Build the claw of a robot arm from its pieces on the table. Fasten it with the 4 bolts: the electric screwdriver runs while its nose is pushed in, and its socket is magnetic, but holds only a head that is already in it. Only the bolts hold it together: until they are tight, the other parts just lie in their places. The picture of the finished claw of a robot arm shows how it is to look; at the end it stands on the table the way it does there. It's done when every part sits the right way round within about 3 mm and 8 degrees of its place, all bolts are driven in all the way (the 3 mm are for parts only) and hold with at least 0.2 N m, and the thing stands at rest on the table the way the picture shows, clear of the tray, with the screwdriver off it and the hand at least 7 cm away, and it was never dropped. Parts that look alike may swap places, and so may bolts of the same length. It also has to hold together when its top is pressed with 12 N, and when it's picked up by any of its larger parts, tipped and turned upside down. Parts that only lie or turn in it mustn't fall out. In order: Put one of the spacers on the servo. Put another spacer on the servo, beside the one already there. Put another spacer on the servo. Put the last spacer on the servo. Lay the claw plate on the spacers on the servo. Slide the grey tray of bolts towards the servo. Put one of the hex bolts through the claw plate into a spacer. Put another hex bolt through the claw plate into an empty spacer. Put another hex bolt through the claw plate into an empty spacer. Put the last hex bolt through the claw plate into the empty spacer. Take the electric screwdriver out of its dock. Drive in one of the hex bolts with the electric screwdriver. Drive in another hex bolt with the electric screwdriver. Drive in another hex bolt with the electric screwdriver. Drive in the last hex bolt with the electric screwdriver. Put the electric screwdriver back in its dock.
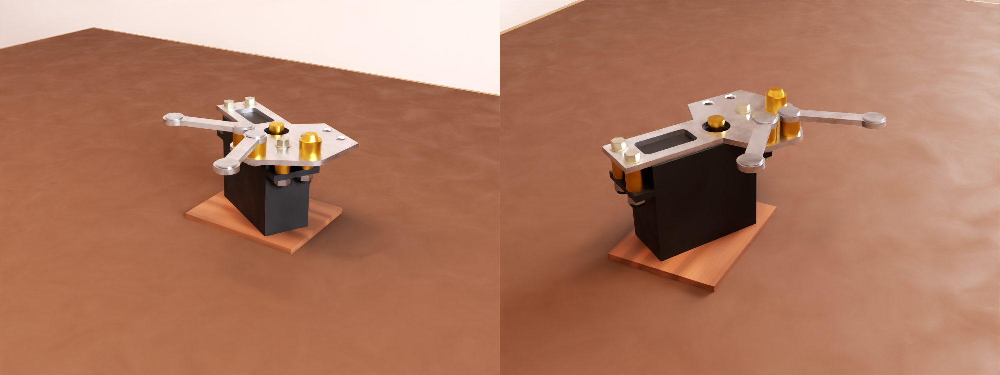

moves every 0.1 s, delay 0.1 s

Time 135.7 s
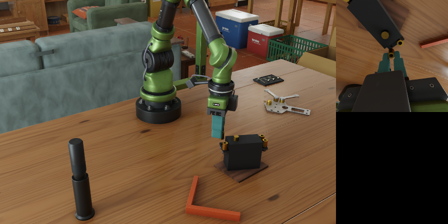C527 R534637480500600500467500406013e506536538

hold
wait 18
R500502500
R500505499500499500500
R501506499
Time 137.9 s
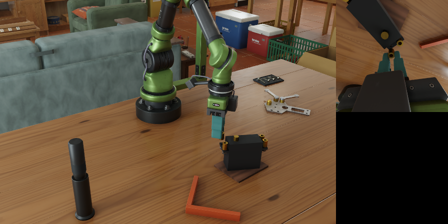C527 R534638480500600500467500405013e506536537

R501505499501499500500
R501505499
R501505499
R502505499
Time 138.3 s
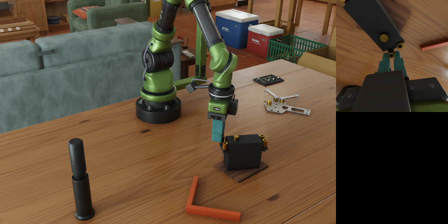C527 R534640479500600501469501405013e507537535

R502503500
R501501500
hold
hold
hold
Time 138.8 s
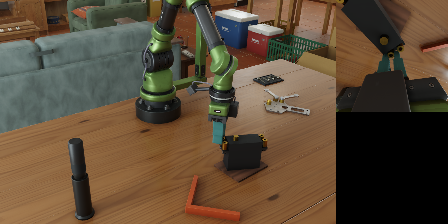C527 R535641479500600501469501405013e507538535

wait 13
R500500500500500500514
R500500500500500500505
hold
hold
hold
hold
hold
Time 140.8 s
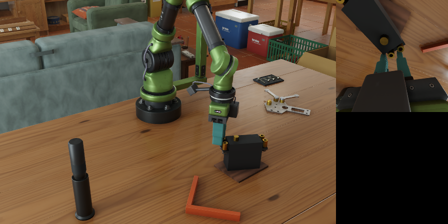C527 R535641479500600501469501405018e507538535

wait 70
R499499500
R497497501
R495492502
R495483502
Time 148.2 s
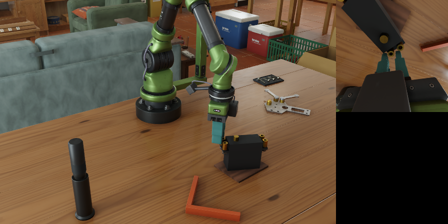C527 R533639480500600501469501405018e506537536

R501479506500500500534
R515485518
R528495530
R533501535500501500500
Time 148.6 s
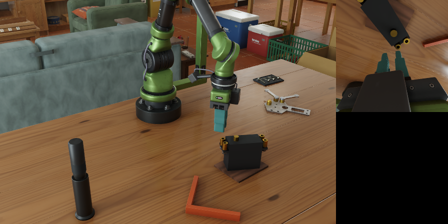C527 R539633487500600501469501405018e505535542

R533503535
R534505535501501500500
R533506535501502500500
R533507535
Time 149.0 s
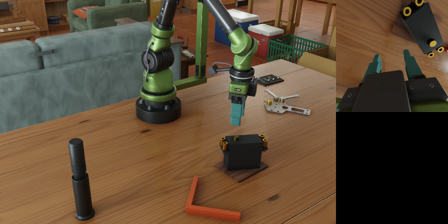C527 R556636505500600501466501406052e507534546

R534507535500501500500
R534506535
R533505536501501500500
R533506536
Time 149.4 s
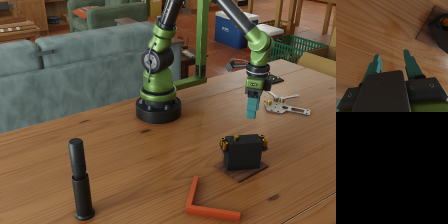C527 R569638519499600501465501406052e513536548

R534506535501501500500
R534506535500502500500
R533506535
R533506535501501499500
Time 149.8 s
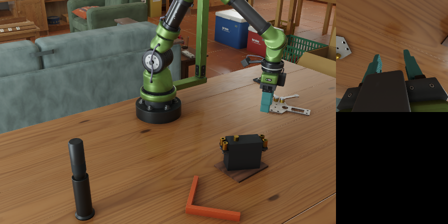C527 R584641534499600501463501407052e523539550

R533506535501501499500
R533507534
R532507534500501500500
R532508533
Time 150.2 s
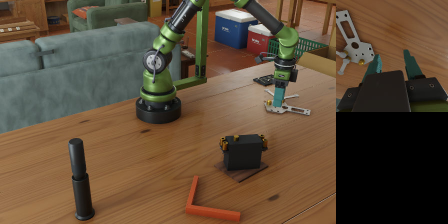C527 R598644550499600502461501408052e533545553

R531508532501501499500
R530509530501501499500
R527511528500501500500
R523513524
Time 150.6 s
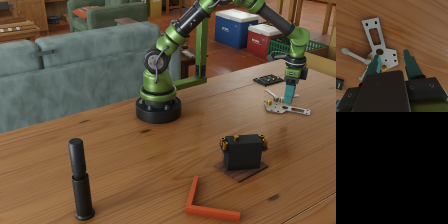C527 R611648564499600503460502408052e544553558

R517513518
R509511510
R504509503
hold
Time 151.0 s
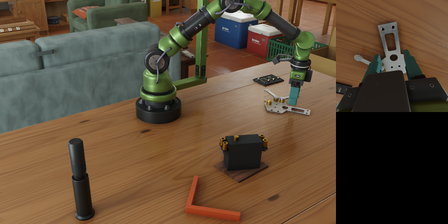C527 R616653569499600502460502408052e549558560

R500501500
hold
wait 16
R500501500
R500503500
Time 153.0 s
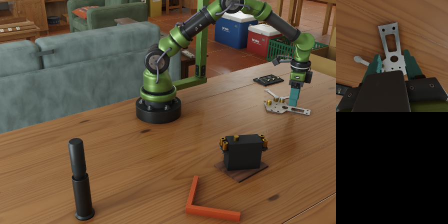C527 R616653569499600503460502408052e549558560

R500505500
R500506500500501500500
R499506500
R499505500
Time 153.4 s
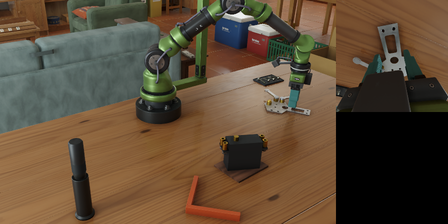C527 R616656569499600503459502409052e550559560

R500505500
R500506500
R500506500
R500506499
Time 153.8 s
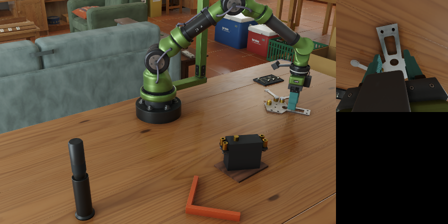C527 R616658569499600503459502409052e551560560

R500505499
R500505500
R500505500
R500505500
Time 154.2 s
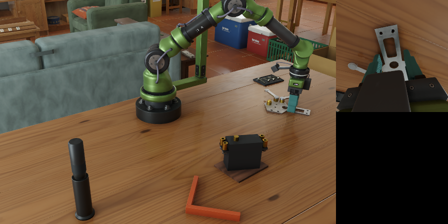C527 R616661568499600503459502409052e551561560

hold
hold
hold
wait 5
R500500500500500500460
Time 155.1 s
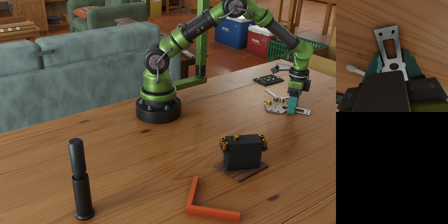C527 R616661568499600503459502409052e552561560

R500500500500500500460
R500500500500500500460
hold
R500500500500500500460
R500500500500500500490
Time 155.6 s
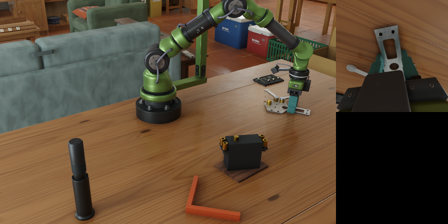C527 R616661568499600503459502409042e552561560

R500500500500500500490
R500500500500500500490
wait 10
R500498500
R500493500
R498485497
R494476492500499500500
R487474482500497500500
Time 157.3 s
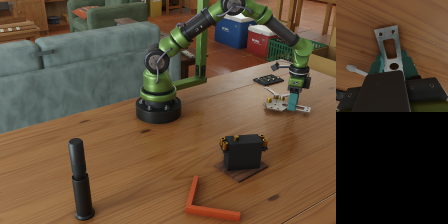C527 R614655567500600502460502408042e549558559

R479479470501495500500
R474484462501494500500
R472485459500493501500
R471486459499493501500
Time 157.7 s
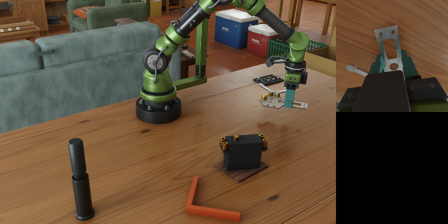C527 R604648551500600503468502405042e538549552

R470486459500493500500
R470486459500492500500
R470486458500492501500
R470487458500492501500
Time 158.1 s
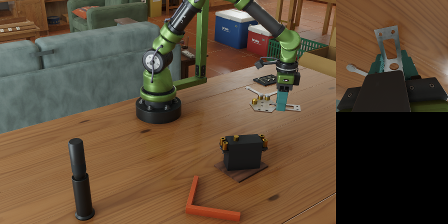C527 R591642533500600502480502402042e527542546

R470487458500492501500
R471487458499492500500
R471487458499492500500
R471487458500493501500
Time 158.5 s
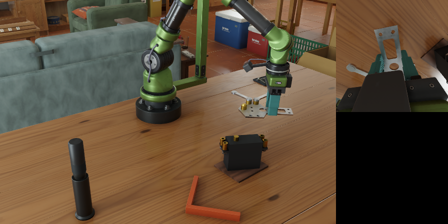C527 R576635512500600501494501400042e518539542

R471488458500493501500
R472488459499493500500
R473489460499493500500
R474490462500494500500
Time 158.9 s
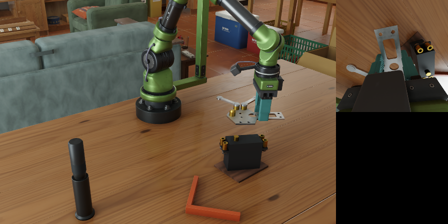C527 R566631496500600500503500400042e512538539

R475492463500494500500
R476495466500495500500
R478499469500496501500
R484504477500497501500
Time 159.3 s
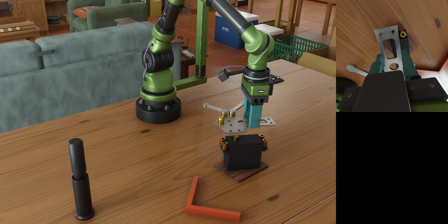C527 R554629479500600501512501401042e509539534

R492508489
R497507497
hold
hold
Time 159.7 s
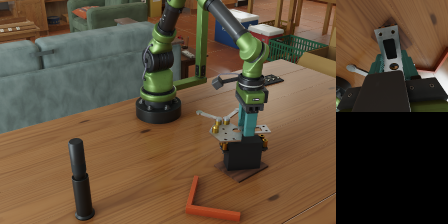C527 R553632477500600500512500401042e510540531

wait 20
R500500500
R500502500
R500504500
R500505500499499500500
R500505500
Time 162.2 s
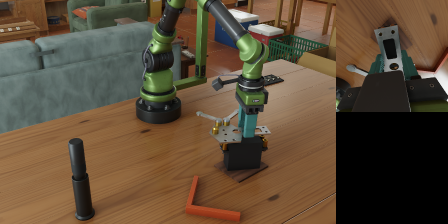C527 R553633477500600500513500401042e510540531

R500504500
R500505500500500501500
R500505500
R499505500
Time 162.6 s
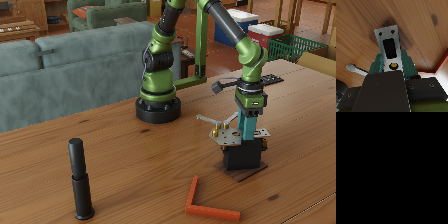C527 R553636477500600499513499401042e511540530

R499504500
R500504500
R500503500
R500501500
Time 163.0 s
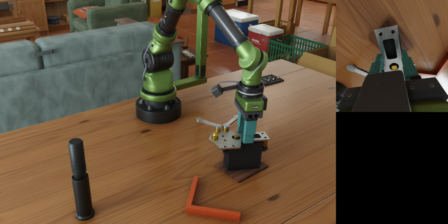C527 R553638477500600499513499401042e511541530

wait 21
R500500500500500500515
R500500500500500500507
hold
hold
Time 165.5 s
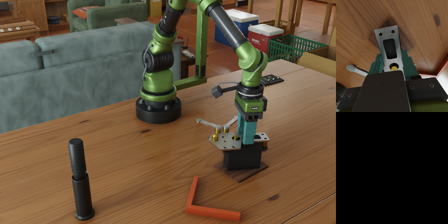C527 R553638477500600499513499401049e511541530

hold
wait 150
R500497500
R500492500
R500486500
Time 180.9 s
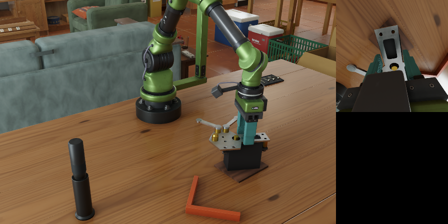C527 R553637477500600499513499401049e511541530

R500480500
R503479508500499500500
R507482522500498499500
R512490535501498498539
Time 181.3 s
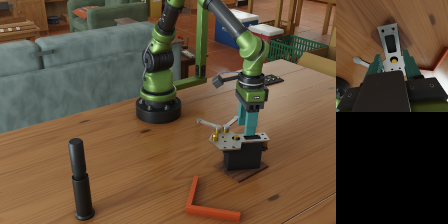C527 R554629480501600499514499401049e508538536

R516498543501498498500
R518503547501497498500
R518505548501497497500
R517506548501497497500
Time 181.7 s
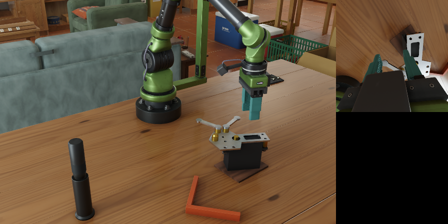C527 R561628499504600500518500402064e506534544

R517507549502497497500
R517507549502496497500
R517507549501496497500
R517507549501496497500
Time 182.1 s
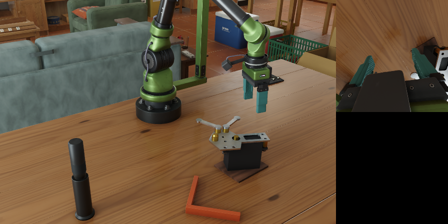C527 R568631521509600502523500403088e505533551

R516507549502497497500
R516506550502497497500
R516506550501496497500
R516507549501496497500
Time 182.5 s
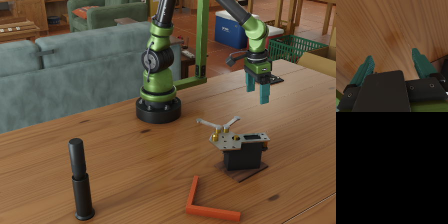C527 R575634543513599505528501404088e506533554

R516507549502496497500
R517507548502496496500
R518507548502496496500
R518507548502496497500
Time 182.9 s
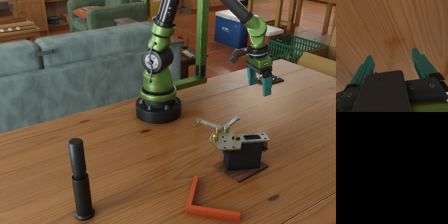C527 R583638567518598508535501406088e512534556

R517506549501496497500
R517506549501496496500
R516506548502496496500
R517507548502497497500
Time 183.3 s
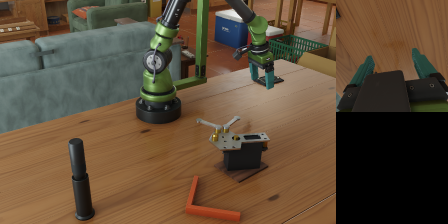C527 R590640586522597510540501408088e521537560

R518507548501497497500
R517507548501496497500e525514511
R517507548501496497500e527517507
R517507547502497497500e528519507
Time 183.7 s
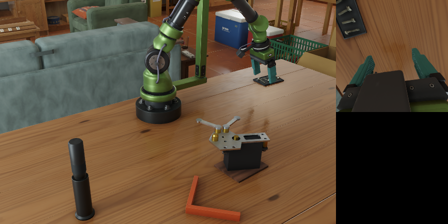C527 R597644608525596513545501411088e533544565

R515507546502497497500e527521509
R515508544501497497500e527524509
R514510542501497497500e527526510
R513511537501498498500e524527510
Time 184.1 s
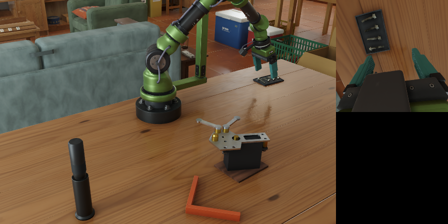C527 R604647628528595516549500413088e545554570

R512512533501498498500e522527511
R509513524e517522508
R504512512
R501508503e505507500
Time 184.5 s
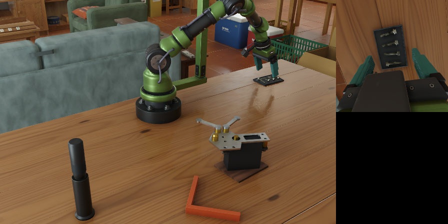C527 R608653641529594517551500414088e552564574

R500504501
hold
hold
hold
hold
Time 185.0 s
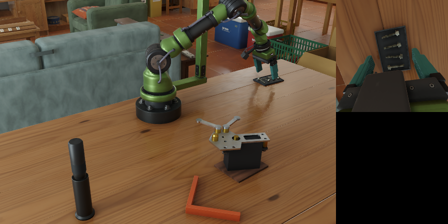C527 R608654641529594518551500414088e553565574

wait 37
R500502499
R501504499
R501506499
R500506499
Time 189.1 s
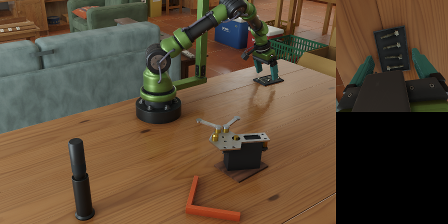C527 R608656641529594518551500414088e553565574

R500506499
R500505500
R500505500
R500506500
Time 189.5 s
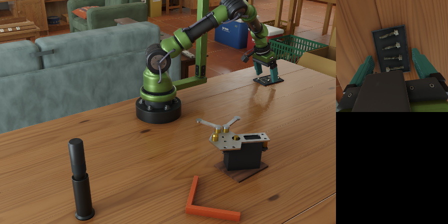C527 R608658641529594518551500414088e554566574

R500506500
R500505500
R500504500
hold
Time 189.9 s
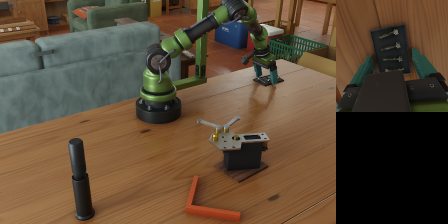C527 R608661641529594518551500414088e555567574

R500501500
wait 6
R500500500500500500460
R500500500500500500460
R500500500500500500460
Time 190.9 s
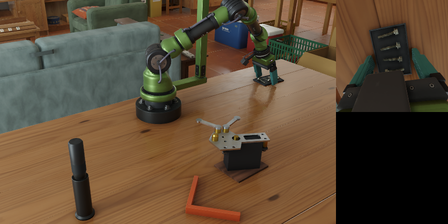C527 R608661641529594518551500414083e555568574

R500500500500500500460
R500500500500500500490
R500500500500500500490
R500500500500500500490
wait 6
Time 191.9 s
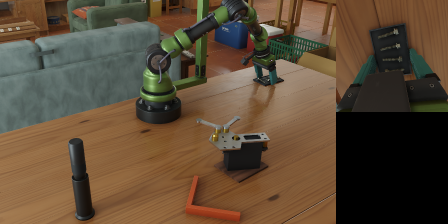C527 R608661641529594518551500414078e555568575

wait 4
R501500498500501500500
R502500496500502500500
R503500494500503500500
R504500493500504500500
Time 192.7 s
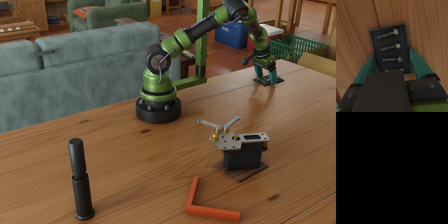C527 R609661640530594518550500413078e555567574

R504500493
R500500501500500500500
hold
R499500502
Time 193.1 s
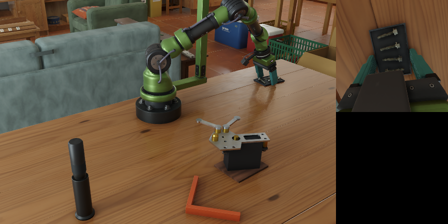C527 R609661640530594517549501413078e555567574

hold
hold
hold
hold
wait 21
